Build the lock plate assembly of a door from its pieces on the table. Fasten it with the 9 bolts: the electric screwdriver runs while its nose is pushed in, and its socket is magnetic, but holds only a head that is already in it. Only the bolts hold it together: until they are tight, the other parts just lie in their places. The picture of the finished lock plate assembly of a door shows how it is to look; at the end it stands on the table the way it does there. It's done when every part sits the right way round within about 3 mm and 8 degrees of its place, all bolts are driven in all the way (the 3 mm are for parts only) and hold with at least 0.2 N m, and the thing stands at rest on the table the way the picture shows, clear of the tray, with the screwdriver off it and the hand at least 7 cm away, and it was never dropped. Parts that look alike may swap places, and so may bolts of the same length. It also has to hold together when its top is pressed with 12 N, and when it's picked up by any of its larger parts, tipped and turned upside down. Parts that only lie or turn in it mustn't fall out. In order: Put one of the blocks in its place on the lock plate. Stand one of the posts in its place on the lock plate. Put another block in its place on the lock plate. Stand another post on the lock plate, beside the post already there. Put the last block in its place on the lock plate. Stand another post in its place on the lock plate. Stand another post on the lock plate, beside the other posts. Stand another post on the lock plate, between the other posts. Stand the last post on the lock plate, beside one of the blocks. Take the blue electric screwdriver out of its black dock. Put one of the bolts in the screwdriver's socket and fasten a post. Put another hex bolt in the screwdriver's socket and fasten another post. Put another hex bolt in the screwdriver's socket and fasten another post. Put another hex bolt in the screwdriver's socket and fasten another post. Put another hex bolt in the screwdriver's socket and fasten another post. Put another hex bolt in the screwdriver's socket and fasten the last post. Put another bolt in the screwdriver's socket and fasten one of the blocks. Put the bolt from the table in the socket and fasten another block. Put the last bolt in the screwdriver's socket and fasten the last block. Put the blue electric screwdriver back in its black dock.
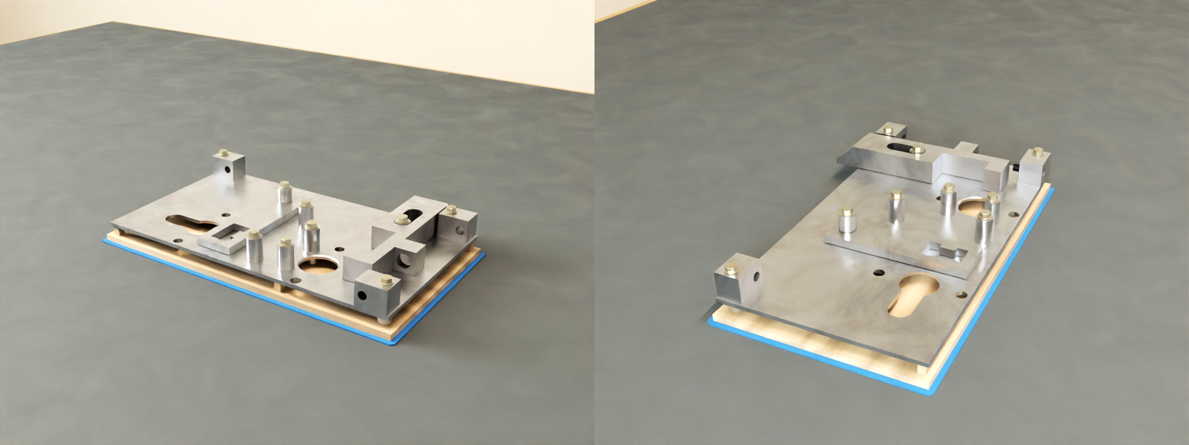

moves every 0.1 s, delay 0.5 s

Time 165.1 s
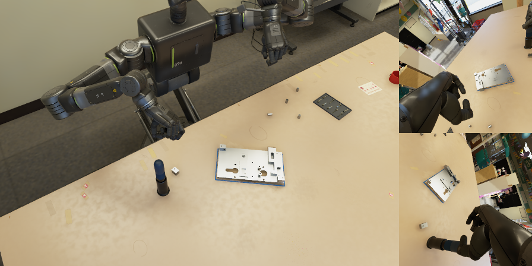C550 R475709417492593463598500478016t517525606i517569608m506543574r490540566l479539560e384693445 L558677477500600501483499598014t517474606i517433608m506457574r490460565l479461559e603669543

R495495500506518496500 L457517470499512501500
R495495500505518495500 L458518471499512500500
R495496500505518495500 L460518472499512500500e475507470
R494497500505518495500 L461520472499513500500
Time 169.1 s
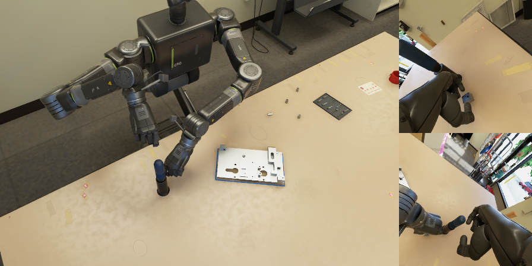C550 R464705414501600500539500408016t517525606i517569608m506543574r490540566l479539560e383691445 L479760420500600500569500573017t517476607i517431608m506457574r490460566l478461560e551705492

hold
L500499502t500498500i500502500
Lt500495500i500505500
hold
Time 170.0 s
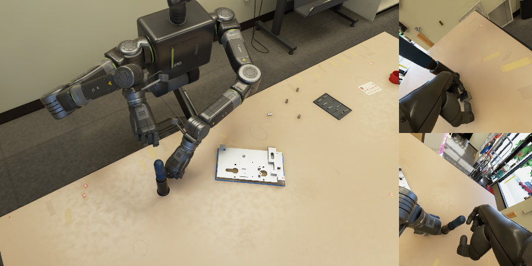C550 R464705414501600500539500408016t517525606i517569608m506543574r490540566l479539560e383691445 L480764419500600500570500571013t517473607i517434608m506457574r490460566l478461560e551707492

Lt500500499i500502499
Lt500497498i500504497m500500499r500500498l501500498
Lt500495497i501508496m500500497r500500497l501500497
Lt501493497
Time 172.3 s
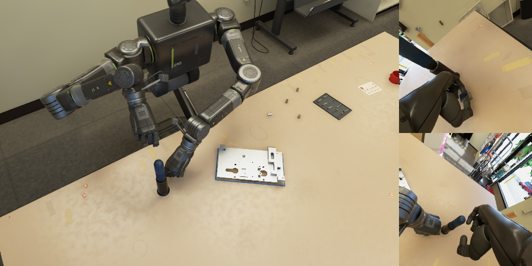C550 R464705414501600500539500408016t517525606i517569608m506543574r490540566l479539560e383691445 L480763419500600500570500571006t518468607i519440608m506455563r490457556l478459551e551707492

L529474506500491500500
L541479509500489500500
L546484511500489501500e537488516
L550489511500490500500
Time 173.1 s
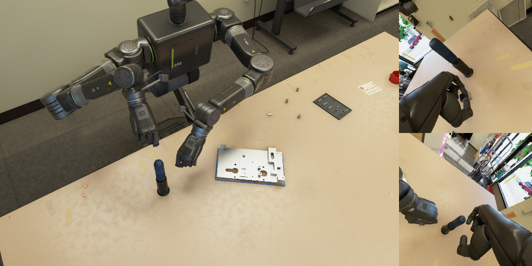C550 R464705414501600500539500408016t517525606i517569608m506543574r490540566l479539560e383691445 L493748422500600500560500580006t518468606i519440608m506455563r490457556l478459551e562698495

L549496509500491500500
L549498509500492500500
L549499510500492500500e522498525
L550500511500492500500
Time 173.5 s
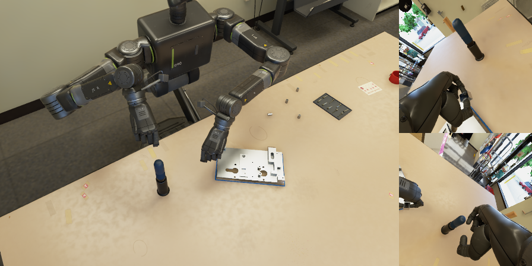C550 R464705414501600500539500408016t517525606i517569608m506543574r490540566l479539560e383691445 L518745426500600500546500589006t518468606i519440608m506455563r490457556l478459551e581695507

L549500510500492500500
L551502511501492500500
L552502511501492500500
L552503511500492499500e514500524
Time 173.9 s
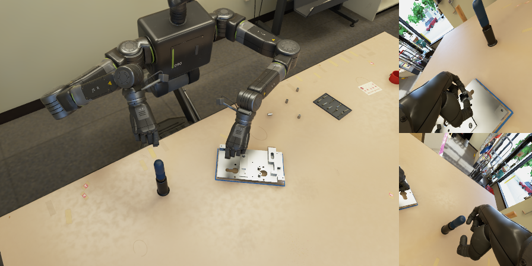C550 R464705414501600500539500408016t517525606i517569608m506543574r490540566l479539560e383692445 L538745430499600500535500594006t518468606i519440608m506455563r490457556l478459551e592694517

L549505510500492500500
L545507510500493500500
L540509510500494500500
L530513507500495500500
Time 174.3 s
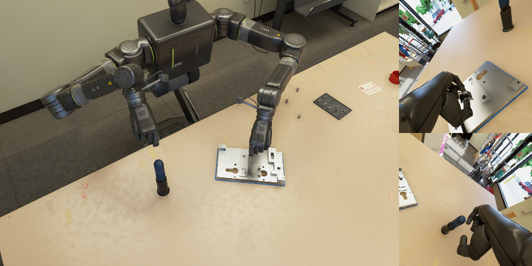C550 R464705414501600500539500408016t517525606i517569608m506543574r490540566l479539560e383691445 L557746433499600501525499597005t518468606i519440608m506455563r490457556l478459551e598695526

L519517504500496500500
L510518503e500506502
L504516502500499499500
L501509501
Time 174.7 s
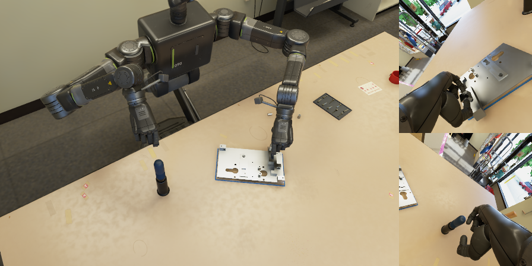C550 R464705414501600500539500408016t517525606i517569608m506543574r490540566l479539560e383692446 L579749438499600501513499599005t518468606i519440608m506455563r490457556l478459551e604697537

hold
L500499501499500500500
hold
hold
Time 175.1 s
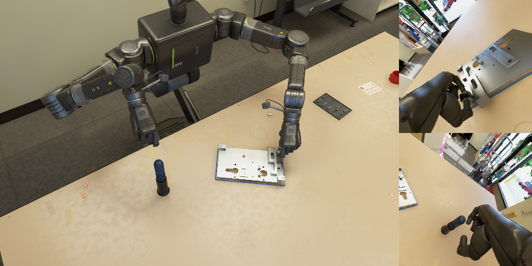C550 R464705414501600500539500408016t517525606i517569608m506543574r490540566l479539560e383692446 L584756439499600501510499600005t518468606i519440608m506455563r490457556l478459551e604699538

hold
hold
Lt500494497
hold
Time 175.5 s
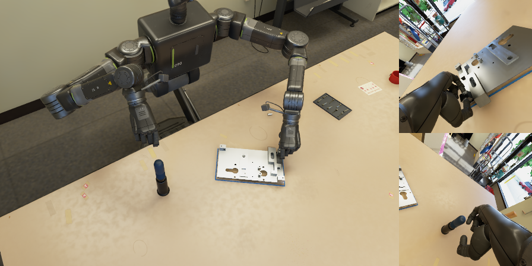C550 R464705414501600500539500408016t517525606i517569608m506543574r490540566l479539560e383691446 L584758439500600501510499600005t518468606i519440608m506455563r490457556l478459551e604700539

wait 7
L499499502499499500500
L497499503497497499500
L497499504497497499500
hold
hold
L500499501
hold
hold
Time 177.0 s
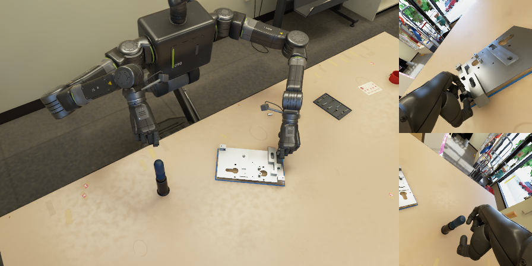C550 R464705414501600500539500408016t517525606i517569608m506543574r490540566l479539560e383691446 L584758439500600499508501600005t518468607i519440608m506455563r490457556l478459551e604700539

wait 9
L500499501499500501500
L500499502499500503500
L500500502499501504500
L500500501499501504500
L500500501499500504500
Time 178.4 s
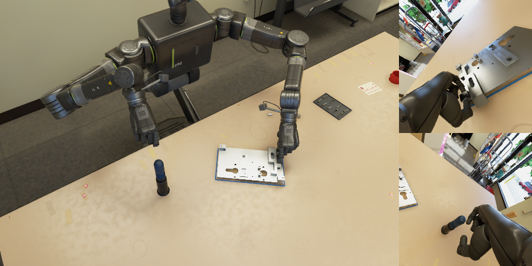C550 R464705414501600500539500408016t517525606i517569608m506543574r490540566l479539560e383691446 L583758439500600497506502600005t518468607i519440608m506455563r490457556l478459551e605700540

L499501502
L499502502
L500502501
hold
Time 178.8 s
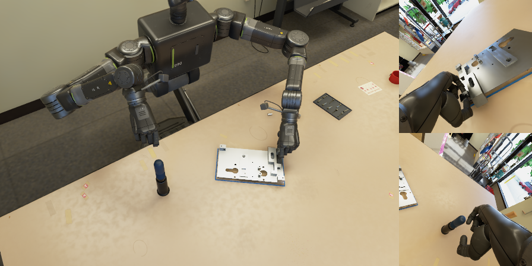C550 R464705414501600500539500408016t517525606i517569608m506543574r490540566l479539560e383691446 L583758440496600496507504600005t518468607i519440608m506455563r490457556l478459551e605701541

hold
hold
hold
hold
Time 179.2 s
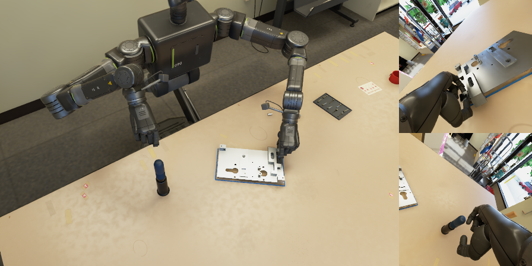C550 R464705414501600500539500408016t517525606i517569608m506543574r490540566l479539560e383691446 L583759440494600496507505600005t518468606i519440608m506455563r490457556l478459551e605702542

hold
hold
hold
hold
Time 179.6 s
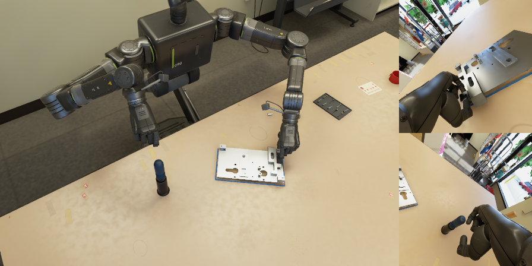C550 R464705414500600500539500408016t517525606i517569608m506543574r490540566l479539560e383691446 L583759440494600496507505600005t517468606i519440608m506455563r490457556l478459551e605702542

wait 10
Lt501495498i501508496
Lt500498499i500503498
Lt500501500i500499500
hold
L500499501t500503500i500498500
Lt500503500i500498500
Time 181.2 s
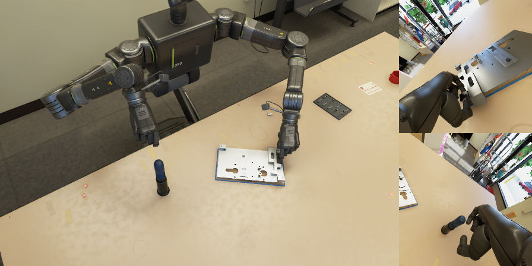C550 R464705414501600500539500408016t517525606i517569608m506543574r490540566l479539560e383691446 L583759440494600496507505600005t517468606i519440608m506455563r490457556l478459551e605702542

Lt500506501i500494500m500500501r500500501l500500501
Lt500504500i499494499m500501505r500502504l500501503
Lm500502507r500501503l501503504
Lm500501507r500502506l501502505
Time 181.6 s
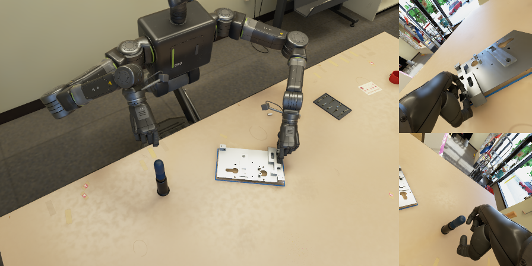C550 R464705414501600500539500408016t517525606i517569608m506543574r490540566l479539560e383691446 L583759440494600496507505600008t517470607i519438609m506455563r490457556l478459551e605702542

Lm500500506r500501505l500501503
Lr500500504l500500502
Lm500500503r500500502l500500502
Lr500500502
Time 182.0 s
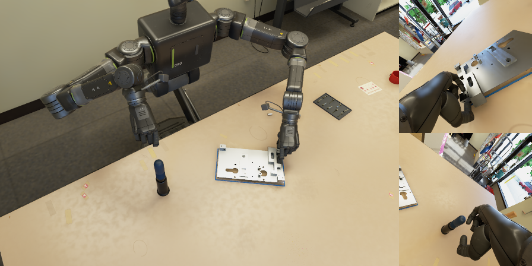C550 R464705414501600500539500408016t517525606i517569608m506543574r490540566l479539560e383691446 L583759440494600496507505600015t517475607i518432608m506457567r490459559l478460553e605702542

Ll501500502
Lr500500502
hold
Ll500500501
hold
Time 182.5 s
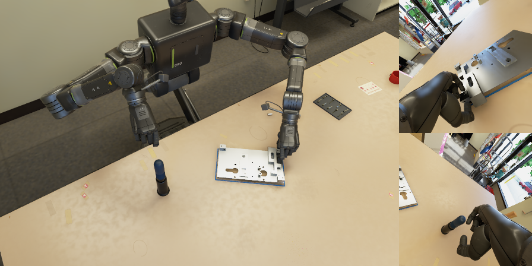C550 R464705414501600500539500408016t517525606i517569608m506543574r490540566l479539560e383691446 L583759440494600496507505600016t517475607i517431608m506457574r490460565l478461558e605702542

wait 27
L500498501t500498500i500502500
L500491501t500497499i500503499m500500499r500500499
L500483501500501499500t501492497i501508497m500500497r500500497l500499498
L503479503500501495500t501488495i502511495l501500497
L506482505500502490500t501490497m500500497r500500497l501500497e502484501
L511485508500503485500t499505503i499495503m500500502r500500502l500500502
L515491512500504483500t499509504r500500502l500500502
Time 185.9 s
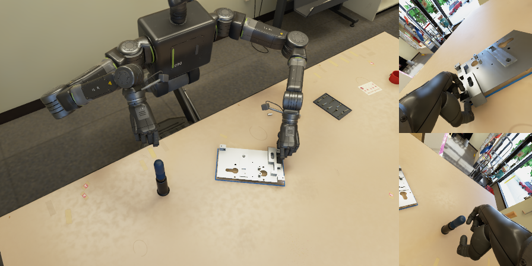C550 R464705414501600500539500408016t517525606i517569608m506543574r490540566l479539560e383691446 L583758440494600496507505600013t517473606i517433608m506457574r490460566l479461560e605702542

L520495516499504482500
L525498519499504481500r500500501l500500501
L531501522498504481500
L535504524498504482500
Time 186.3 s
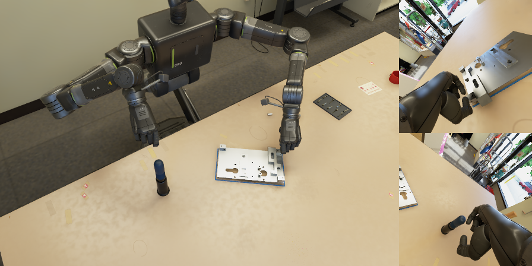C550 R464705414501600500539500408016t517525606i517569608m506543574r490540566l479539560e383691446 L586751441507600496510504599000t518464603i519441604m506457571r490460563l479461557e606696543

L538506527499504483500
L539507528499504486500e505500531
L538509528499503490500
L535510526499502493500
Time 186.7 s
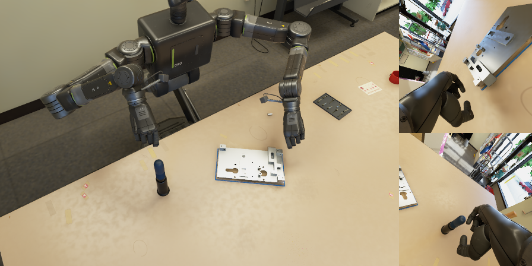C550 R464705414501600500539500408016t517525606i517569608m506543574r490540566l479539560e383691446 L595750447530595494516502599012t517472606i518434608m506457574r490460566l479461559e608694547

L530511522499501495500
L526511518
L521509514
L516507511500500499500
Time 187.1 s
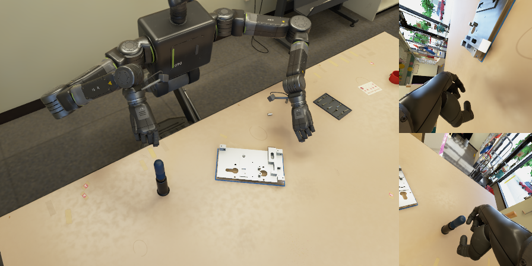C550 R464705414500600500539500408016t517525606i517569608m506543574r490540566l479539560e383692445 L614753459551585489522500597012t517472606i518434608m506457574r490460566l479461560e610695563

L508503507
L503500503
hold
hold
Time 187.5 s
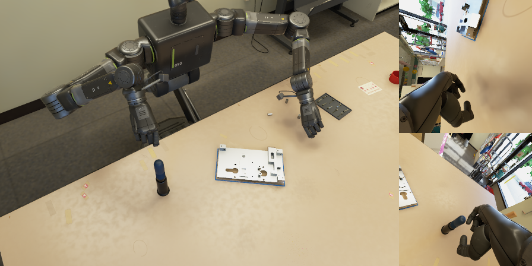C550 R464705414500600500539500408016t517525606i517569608m506543574r490540566l479539560e383692445 L626758467555583487523499597012t517472606i518434608m506457574r490460566l479461560e611697571

hold
hold
hold
hold
hold
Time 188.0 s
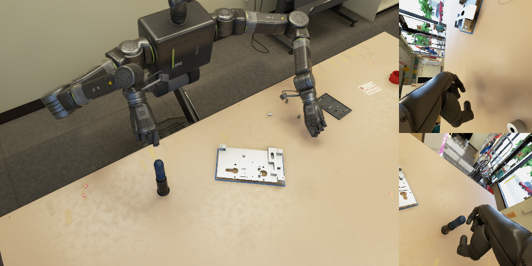C550 R464705414500600500539500408016t517525606i517569608m506543574r490540566l479539560e383692445 L628759468555582487523499597012t517472606i518434608m506457574r490460566l479461560e610697573

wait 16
L499496504500500501500e500495502
L496491509500501503500
L492486516501502506500
L488484523503504509500
L488484527504505512500
L487486528505506515500
L488490526506507517500
L489493523506507517500
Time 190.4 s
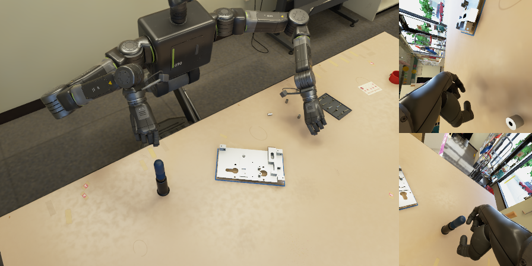C550 R464705414500600500539500408016t517525606i517569608m506543574r490540566l479539560e383691446 L626756472551585487525500597012t517472606i517434608m506457574r490460566l479461560e610694576

L490497520506507517500
L492501517507507517500
L493507514507507516500
L494514510506505513500
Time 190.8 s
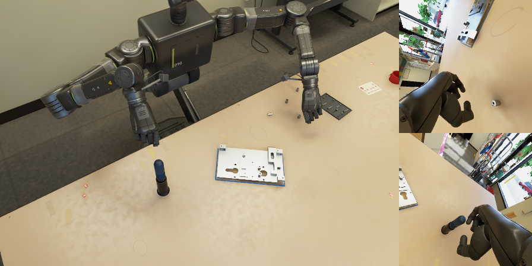C550 R464705414501600500539500408016t517525606i517569608m506543574r490540566l479539560e383691445 L620751483532594490533499594012t517472606i517434608m506457574r490460566l479461560e609691586

L496518507504503509500
L498518503502502505500
L499514501
L499507501
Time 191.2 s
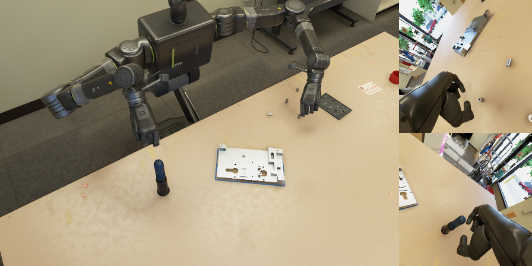C550 R464705414500600500539500408016t517525606i517569608m506543574r490540566l479539560e383691445 L617751490511599496541499591012t517472606i517434608m506457574r490460566l479461560e609691588

hold
hold
hold
hold
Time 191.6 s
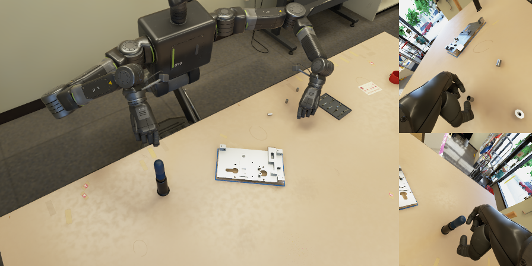C550 R464705414500600500539500408016t517525606i517569608m506543574r490540566l479539560e383691445 L615759492500600500546500589012t517472606i517434608m506457574r490460566l479461560e609694585

hold
hold
hold
hold
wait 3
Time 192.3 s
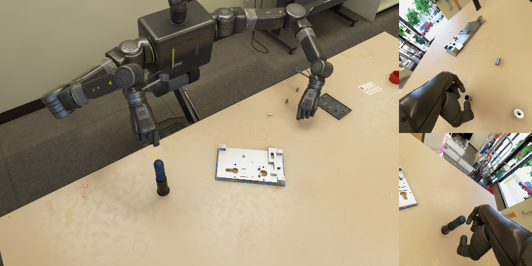C550 R464705414500600500539500408016t517525606i517569608m506543574r490540566l479539560e383691445 L615760492500600500546500589012t517472606i517434608m506457574r490460566l479461560e609695585

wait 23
L500501501e500497498
L500504501
L500505500
L498508500
L499504500
hold
hold
Lt500496500i500504500
Lt500495500i500505500
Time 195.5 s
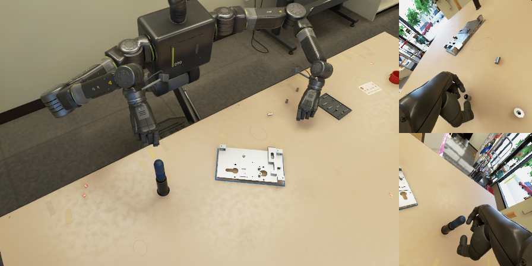C550 R464705414500600500539500408016t517525606i517569608m506543574r490540566l479539560e383691446 L615762492500600500546500589012t517472606i517434608m506457574r490460566l479461560e609694584

Li500505500
Li501505500
Li501505500
Lt500499500i501505500
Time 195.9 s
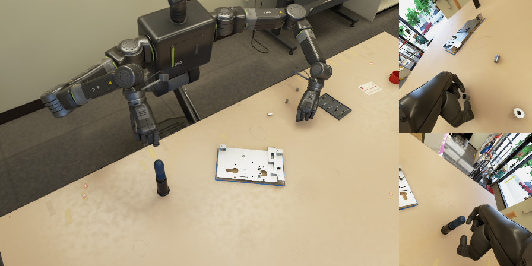C550 R464705414500600500539500408016t517525606i517569608m506543574r490540566l479539560e383691446 L615763492500600500546500589011t517472607i517434608m506457574r490460566l479461560e609695584

Lt500497500i500505500
Lt500501499i500501499
Lt500498498i500503498m500500499r500500499l500500499
Lt501497498i501503497m500500497r500500497l501500497
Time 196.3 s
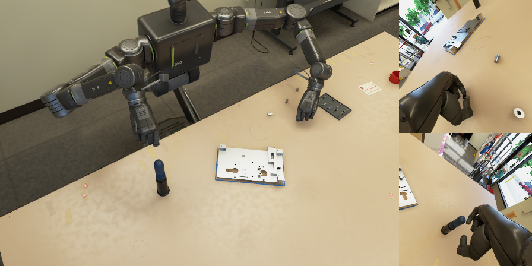C550 R464705414500600500539500408016t517525606i517569608m506543574r490540566l479539560e383691446 L615763492500600500546500589004t517467607i518440608m506457574r490460566l479461560e609695584

Li501504498
Lt501497499m500500497r500500497l501500497
Lt500497499m500500497r500500497l500500497
Lm500500497
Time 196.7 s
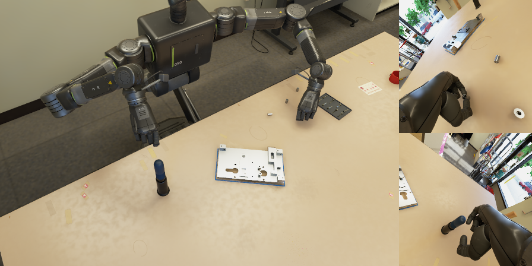C550 R464705414500600500539500408016t517525606i517569608m506543574r490540566l479539560e383691446 L615763492500600500546500589002t517467606i518443608m506457574r490460566l479461560e609695584

Lm500500497r500500497l500500498
Lm500500497l500499498
Lr500499498
Lm500499498
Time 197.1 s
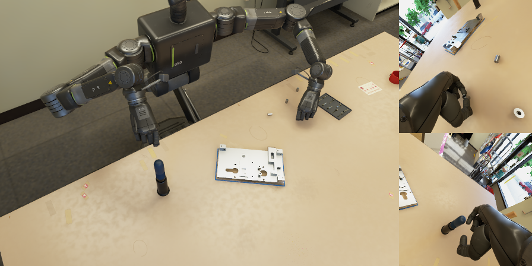C550 R464705414500600500539500408016t517525606i517569608m506543574r490540566l479539560e383691446 L615763492500600500546500589001t518466606i519443608m506457570r490460562l479461556e609695584

Lr499499499l500499499
Lr499499499
hold
Lr500499499
hold
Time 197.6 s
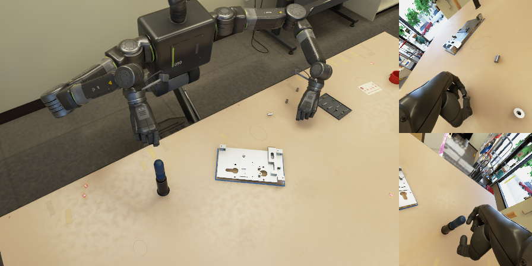C550 R464705414500600500539500408016t517525606i517569608m506543574r490540566l479539560e383691446 L615763492500600500546500589001t518466606i519443608m506456565r490459558l479459553e609695584

hold
L499498501
L499492501
L499485501
L498476500500499499500
L495471498501498500500
L486470489501494500500
L475474479502492500500
L465479471502491500500e504488480
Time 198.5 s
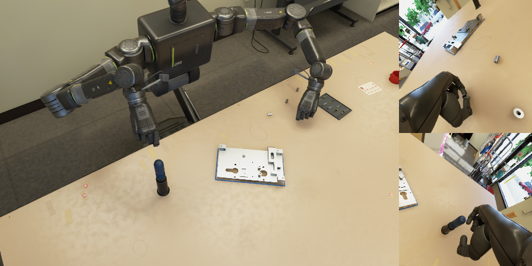C550 R464705414500600500539500408016t517525606i517569608m506543574r490540566l479539560e383691446 L615761492500600500546500589001t518466606i519443608m506456565r490458557l478459552e609694585

L459484466502490500500
L459490465502490499500
L459492465501491500500
L459495466501491500500
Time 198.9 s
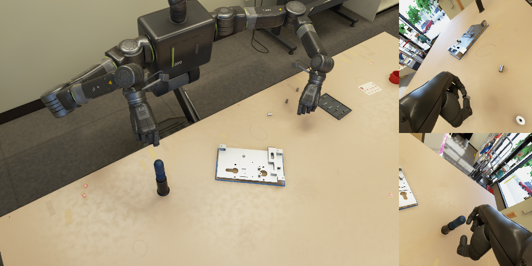C550 R464705414500600500539500408016t517525606i517569608m506543574r490540566l479539560e383691446 L611750489500600502540499592001t518466606i519443608m506456565r490458557l478459552e609691584

L459496465501491500500e496488456
L459497464501492500500
L460497464501492500500
L459501466501492501500e487494451
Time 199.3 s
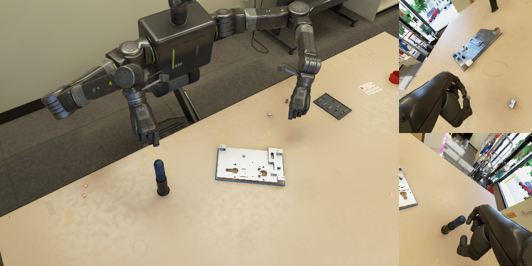C550 R464705414500600500539500408016t517525606i517569608m506543574r490540566l479539560e383692445 L595745475501600505527495596001t518466606i519443608m506456565r490458557l478459552e611686570

L459503466501492501500
L460505468501492500500
L461505471500492500500
L465507474500493500500e478500460
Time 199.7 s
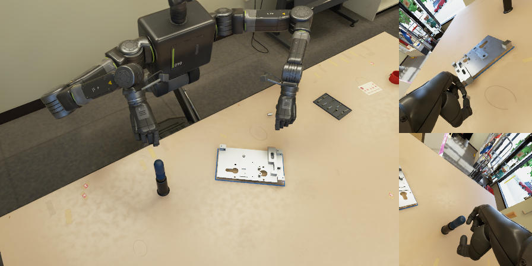C550 R464705414501600500539500408016t517525606i517569608m506543574r490540566l479539560e383691446 L578743460500600507516493599001t518466606i519443608m506456565r490458557l478459552e608682551

L470509477501494500500
L479513482500495500500
L487516489500497500500
L495517495500498500500
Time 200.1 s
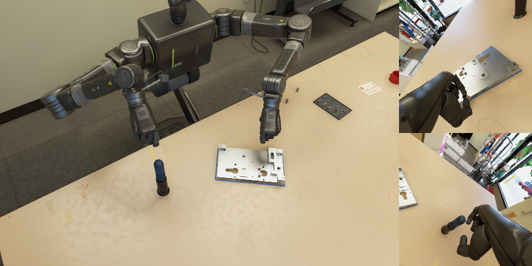C550 R464705414500600500539500408016t517525606i517569608m506543574r490540566l479539560e383691446 L560745445498600509504491599001t518466606i519443608m506456565r490458557l478459552e600681531

L498515500
L500509502
hold
hold
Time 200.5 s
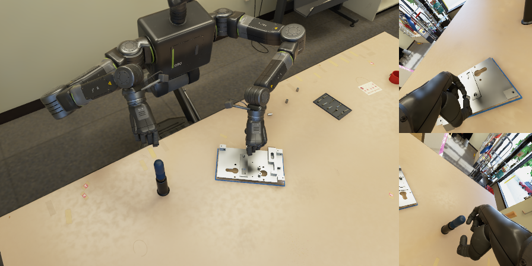C550 R464705414501600500539500408016t517525606i517569608m506543574r490540566l479539560e383692445 L549750436498599510496490599001t518466606i519443608m506456565r490458557l478459552e593683519

hold
hold
hold
hold
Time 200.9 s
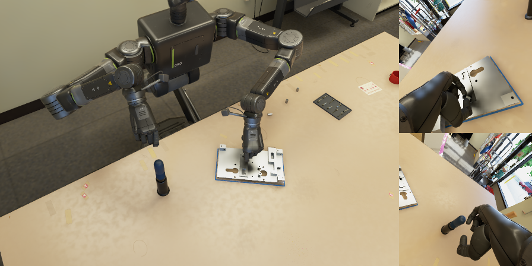C550 R464705414501600500539500408016t517525606i517569608m506543574r490540566l479539560e383692445 L548756435497599511495489599001t518466606i519443608m506456565r490458557l478459552e592686518

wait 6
L499500501499500499500
L499501501497500498500
L498502501497501498500
L499502501
L499502501500500499500
L500501500e497497497
hold
